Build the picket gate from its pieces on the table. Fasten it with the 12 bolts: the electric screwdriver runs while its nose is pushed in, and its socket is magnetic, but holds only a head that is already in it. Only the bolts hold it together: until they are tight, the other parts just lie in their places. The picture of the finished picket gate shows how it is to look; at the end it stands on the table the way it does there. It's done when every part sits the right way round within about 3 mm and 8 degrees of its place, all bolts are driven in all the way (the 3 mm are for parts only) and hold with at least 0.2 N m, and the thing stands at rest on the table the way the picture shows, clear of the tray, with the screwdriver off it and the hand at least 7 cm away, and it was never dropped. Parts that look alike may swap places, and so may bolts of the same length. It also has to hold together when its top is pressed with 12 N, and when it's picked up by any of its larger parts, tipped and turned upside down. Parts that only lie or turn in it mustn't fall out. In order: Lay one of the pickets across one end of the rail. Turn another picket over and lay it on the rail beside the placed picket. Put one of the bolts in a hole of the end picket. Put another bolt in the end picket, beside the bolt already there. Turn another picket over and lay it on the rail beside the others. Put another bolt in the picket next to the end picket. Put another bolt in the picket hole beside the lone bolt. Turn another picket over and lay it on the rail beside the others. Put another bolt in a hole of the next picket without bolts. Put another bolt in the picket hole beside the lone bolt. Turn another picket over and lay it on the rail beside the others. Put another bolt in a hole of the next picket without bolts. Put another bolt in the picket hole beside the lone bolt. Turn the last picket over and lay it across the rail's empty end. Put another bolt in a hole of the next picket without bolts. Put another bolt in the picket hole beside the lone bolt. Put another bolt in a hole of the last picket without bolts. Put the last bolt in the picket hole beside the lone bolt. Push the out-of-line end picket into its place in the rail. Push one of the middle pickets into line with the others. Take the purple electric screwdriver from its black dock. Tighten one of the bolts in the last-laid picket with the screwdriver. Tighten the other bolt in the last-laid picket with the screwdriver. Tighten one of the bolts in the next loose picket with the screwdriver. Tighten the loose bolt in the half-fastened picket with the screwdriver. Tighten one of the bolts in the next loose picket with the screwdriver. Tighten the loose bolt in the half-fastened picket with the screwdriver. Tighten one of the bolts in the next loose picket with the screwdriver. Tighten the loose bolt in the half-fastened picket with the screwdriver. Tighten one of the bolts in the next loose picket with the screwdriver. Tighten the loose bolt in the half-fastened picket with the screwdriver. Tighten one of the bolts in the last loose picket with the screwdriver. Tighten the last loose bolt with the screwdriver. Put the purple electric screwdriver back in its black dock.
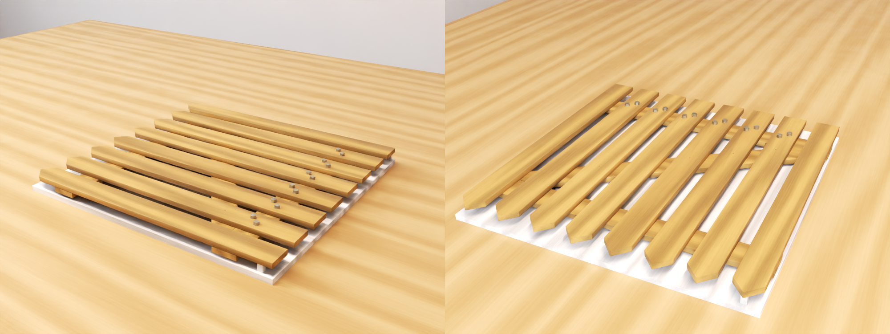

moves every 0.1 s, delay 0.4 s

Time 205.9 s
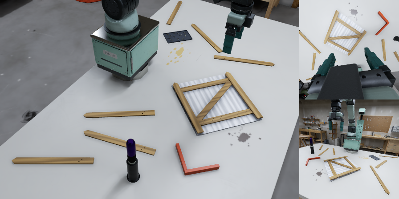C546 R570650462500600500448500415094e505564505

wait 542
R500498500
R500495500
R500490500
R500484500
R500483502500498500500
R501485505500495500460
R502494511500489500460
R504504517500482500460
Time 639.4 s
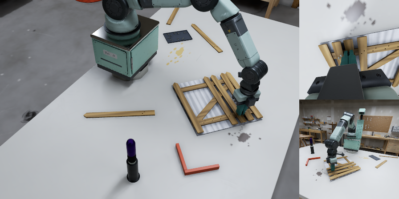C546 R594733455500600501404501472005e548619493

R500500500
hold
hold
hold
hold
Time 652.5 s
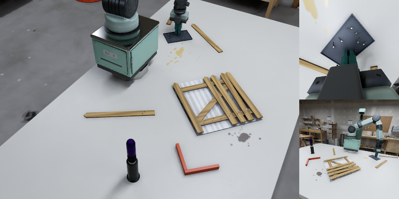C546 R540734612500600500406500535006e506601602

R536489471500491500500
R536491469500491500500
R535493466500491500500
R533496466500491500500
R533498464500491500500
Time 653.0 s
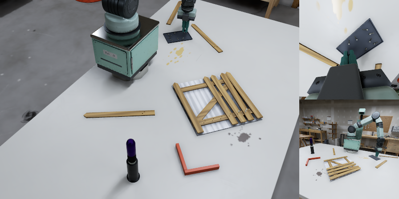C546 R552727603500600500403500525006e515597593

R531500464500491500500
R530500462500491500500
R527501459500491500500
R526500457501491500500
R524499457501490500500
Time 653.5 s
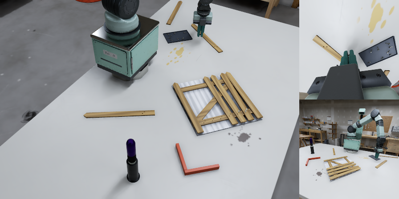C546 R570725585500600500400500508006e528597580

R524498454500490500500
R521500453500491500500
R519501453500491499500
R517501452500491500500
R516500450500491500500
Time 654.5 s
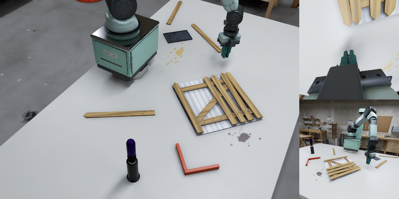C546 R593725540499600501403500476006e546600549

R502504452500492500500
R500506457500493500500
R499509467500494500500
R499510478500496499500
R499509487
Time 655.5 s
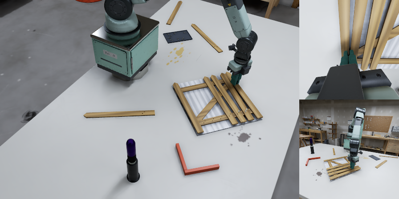C546 R597730498500600501412500453006e551607518

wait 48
R500502500500501501500
R500504499500503501500
R500504499500504500500
R500503499500504500500
R500502500
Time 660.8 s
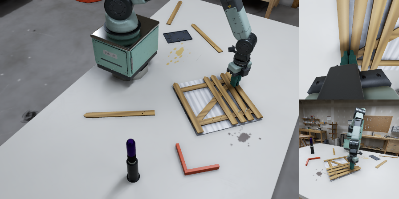C546 R597732498500600501412500453006e552609518

hold
hold
hold
hold
hold
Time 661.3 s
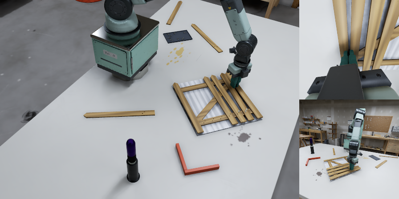C546 R597733498499600501409500458006e552610518

hold
hold
R500500500500500500507
hold
hold
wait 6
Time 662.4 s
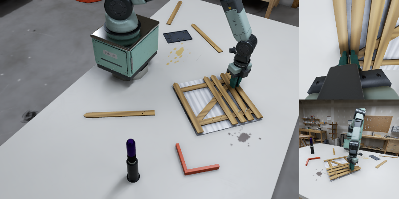C546 R597733498499600501409500458013e552610518

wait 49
R500500499
R501500498
R501501497
hold
hold
hold
hold
hold
hold
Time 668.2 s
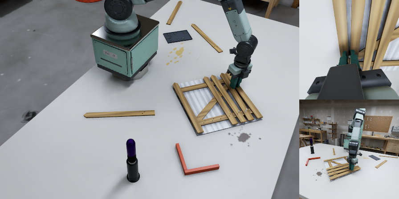C546 R597734497499600501409500458013e552610518

hold
hold
R500499500
R501499500
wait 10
R501501500
hold
hold
hold
hold
hold
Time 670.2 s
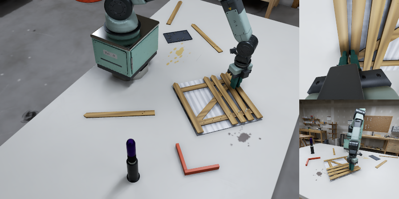C546 R597734497499600501409500458013e553611518

hold
hold
hold
hold
hold
R499500500
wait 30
R500500500500500500497
R500500500500500500496
R500500500500500500508
R500500500500500500497
hold
R500500500500500500497
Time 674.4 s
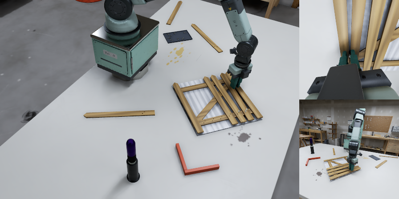C546 R597734497499600501409500458013e552610518

R500500500500500500497
hold
hold
R500500500500500500508
hold
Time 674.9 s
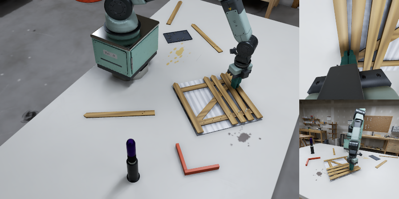C546 R597734497499600501409500458005e552610518

hold
hold
R500500500500500500508
hold
hold
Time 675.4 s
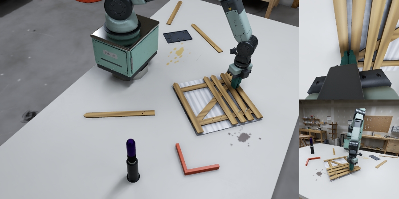C546 R597734497499600501409500458005e552610518

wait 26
R500499500500500500506
R500498500
R499496500
R499493501
R499491501
R499489500
R500488499
R501487497
R500490492500501500500
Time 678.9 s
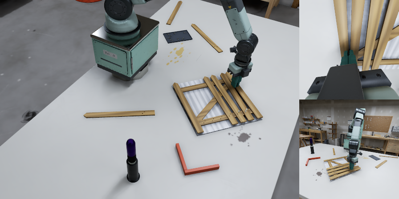C546 R597731497499600501409500458005e552608518

R499491483500502500500
R497494475500502500500
R496496466500503500500
R496498461500504500500
R496499458500504500500
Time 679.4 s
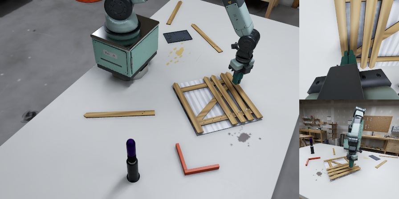C546 R597725494499600501409500459005e550605517

R496499458499504500500
R496499459499504500500
R496501461500504500500
R495503461500503499500
R496505467500503499500
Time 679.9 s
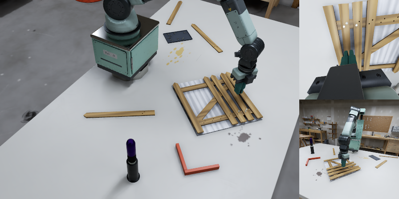C546 R595724473499600501406500465005e548607505

R497508473
R498509480499502500500
R499507490
R500504495
R500503499
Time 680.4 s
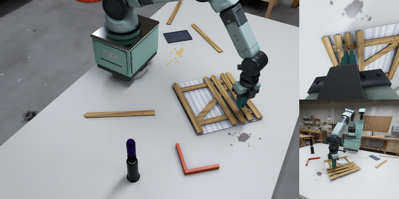C546 R593725456500600501404500470005e546611496

hold
hold
hold
hold
hold
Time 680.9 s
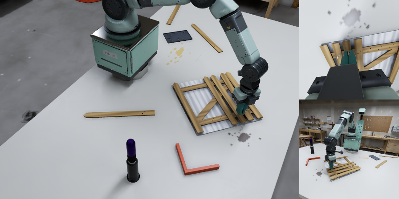C546 R592728452500600500404500472005e546615492

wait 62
R500501500501500500500
R500503501
R500505501
R500504501
R500502500
hold
hold
hold
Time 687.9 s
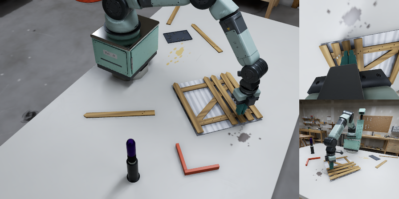C546 R592730452500600501404500472005e547616492

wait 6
R501501500
hold
R501501500
hold
hold
hold
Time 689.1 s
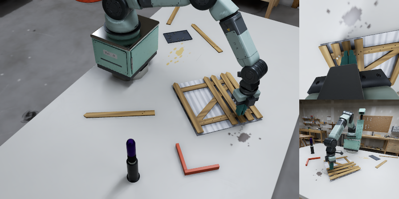C546 R593730452500600501404500472005e547617492

hold
hold
hold
hold
hold
R499499500
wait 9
R500501500
R500502500
R500503500
R500503500
R500503500
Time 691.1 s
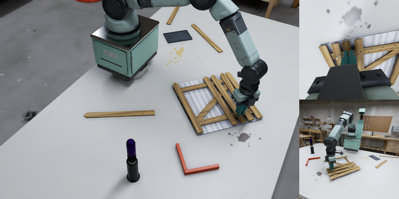C546 R592730452500600501404500472005e547617492

R500504500
R500504500
R500503500
R500503500
R500503500
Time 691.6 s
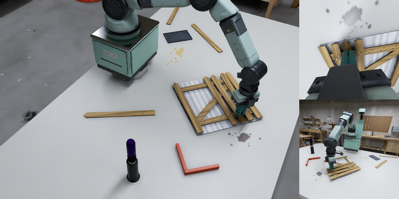C546 R592731452500600501404500471005e547618492

R500504500
hold
R499503500
hold
hold
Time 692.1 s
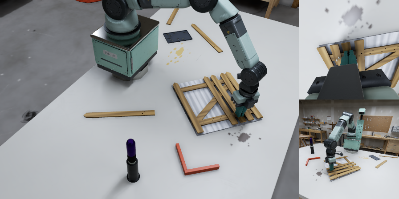C546 R592733452500600501404500471005e547619491

hold
hold
hold
hold
hold
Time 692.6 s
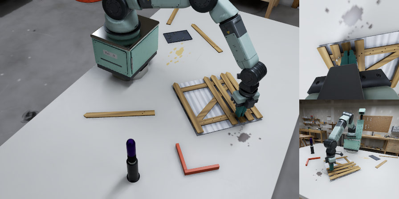C546 R593733452500600501404501471005e547619491

hold
R499502500
R499500500
R499499500
hold
R500499500500500501514
R501500500500500501506
R500500500500500500500
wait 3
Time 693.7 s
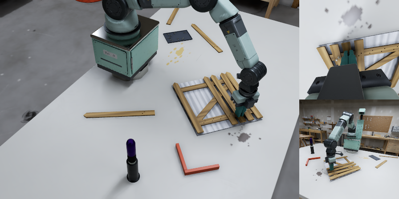C546 R592732452500600501404500472005e547619492

hold
hold
hold
hold
hold
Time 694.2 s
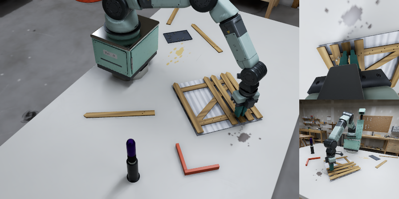C546 R592732452500600501404500472011e547619491

hold
hold
hold
hold
hold
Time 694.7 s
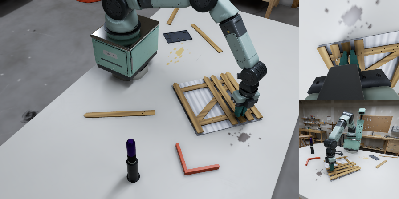C546 R592732452500600501404500472011e547618491

hold
hold
hold
hold
hold
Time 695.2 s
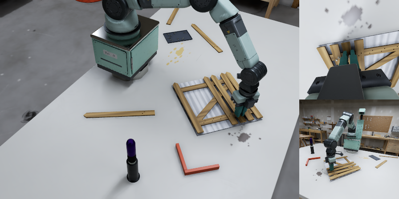C546 R592732452500600501404500472011e547618491

hold
hold
hold
hold
hold
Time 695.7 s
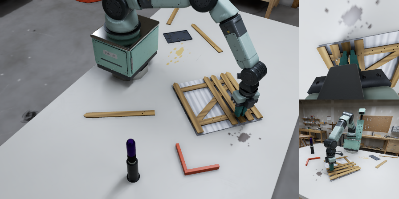C546 R592732452500600501404500472011e547618491

hold
hold
hold
hold
hold
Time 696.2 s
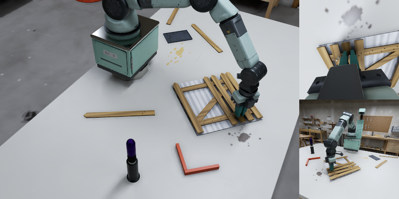C546 R592732452500600501404500472011e547618491

hold
hold
hold
hold
hold
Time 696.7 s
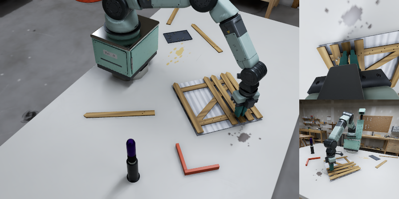C546 R592732452500600501404500472011e547618491

hold
hold
hold
hold
hold
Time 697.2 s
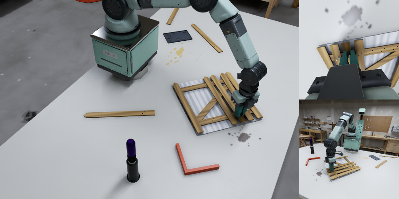C546 R592732452500600501404500472011e547618491

hold
hold
hold
hold
hold
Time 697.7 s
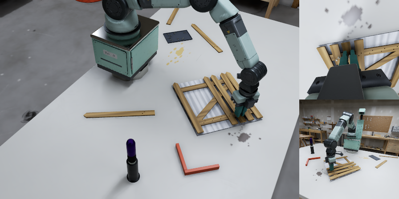C546 R592732452500600501404500472011e547618491

hold
hold
hold
hold
hold
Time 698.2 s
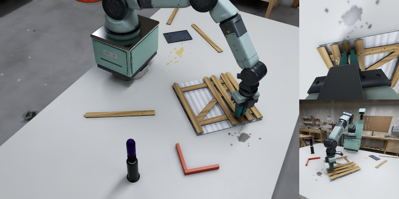C546 R592732452500600501404500472011e547618491

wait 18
R500498500
R500496500
R500491500
R500486500
R500482502500498500500
